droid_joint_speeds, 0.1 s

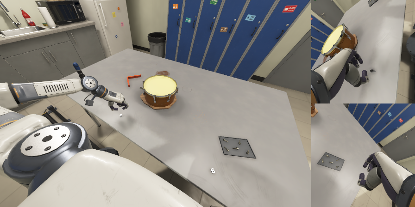R joints 95 83 -73 122 86 -75 25, 470 -338 264, 1 -1 -100, 97 26 1, 11, tips 17 29 107, 17 66 108, 7 43 74, -10 40 66, -21 39 60. L joints 75 108 -97 116 118 -44 -59, 341 441 55, 0 0 -100, -67 74 0, 14, tips 18 -27 107, 18 -67 108, 6 -44 74, -10 -40 66, -21 -39 59. Torso joints 603. Base. Head 32 48. Camera 116 43 553, 57 36 -74, 54 -84 0

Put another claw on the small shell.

[0.00, 0.01, 0.00, 0.01, 0.00, 0.00, 0.00, 0.89, 0.000, 0.000, 0.000, 0.000, 0.000, 0.000, 0.000, 0.000, 0.000, 0.000, 0.000, 0.000, 0.000, 0.000, 0.000, -0.11, -0.17, -0.35, -0.12, 0.09, 0.41, -0.29, 0.86, 0.000, 0.000, 0.000, 0.000, 0.000, 0.000, 0.000, 0.000, 0.000, 0.000, 0.000, 0.000, 0.000, 0.000, 0.000, 0.000, 0.000, 0.000, 0.00, 0.00, 0.00]
